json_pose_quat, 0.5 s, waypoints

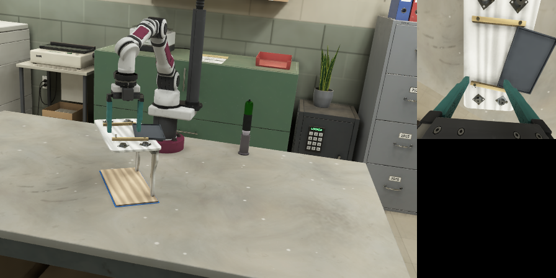R 485 -1 224, 0 0 -100, -54 84 -1, 80. Camera 1778 473 669, -94 -15 -32, -19 98 9
{"arm": {"position": [0.485, -0.001, 0.224], "rotation": [0.001, -0.283, 0.959, -0.002], "gripper": 0.080}}

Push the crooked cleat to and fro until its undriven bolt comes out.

{"arm": {"position": [0.484, 0.001, 0.208], "rotation": [0.001, -0.291, 0.957, -0.002]}}
